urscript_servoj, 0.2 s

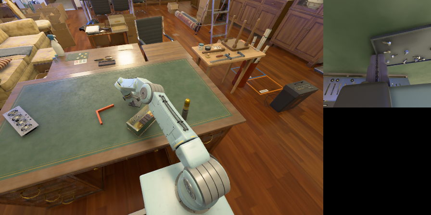R joints -7 81 32 44 -67 87 -50, 711 168 778, -11 -18 -98, 85 -53 0, 3. Torso joints 545. Base. Camera 14 161 1528, 62 -20 -76, -30 -95 0
servoj([-0.1177, 1.4105, 0.5538, 0.7608, -1.1718, 1.5136, -0.8773])
rq_move(246)
set_torso([0.545])
set_base([0.000, 0.000, 0.0000])

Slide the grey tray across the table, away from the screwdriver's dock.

servoj([-0.1347, 1.3942, 0.5582, 0.8006, -1.1531, 1.5102, -0.7914])
rq_move(255)
set_base([0.000, 0.000, 0.0005])
